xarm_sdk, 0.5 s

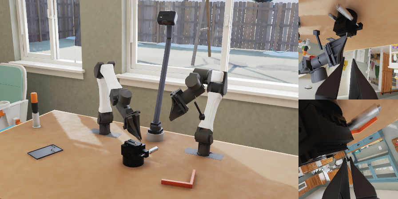R 300 47 130, 45 77 -46, -78 59 23, 8. L 248 187 235, 36 -71 -61, 89 45 0, 17. Camera 1555 667 728, -87 -40 -28, -42 91 2
right.set_servo_cartesian([300.0, 47.0, 129.8, 153.2, 59.1, -150.6])
right.set_gripper_position(91)
left.set_servo_cartesian([248.0, 187.2, 234.8, 179.6, 52.7, 116.2])
left.set_gripper_position(189)

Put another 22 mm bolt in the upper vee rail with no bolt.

right.set_servo_cartesian([300.1, 47.2, 124.8, 153.3, 59.1, -150.5])
right.set_gripper_position(47)
left.set_servo_cartesian([248.0, 187.1, 234.9, 179.6, 52.6, 116.1])
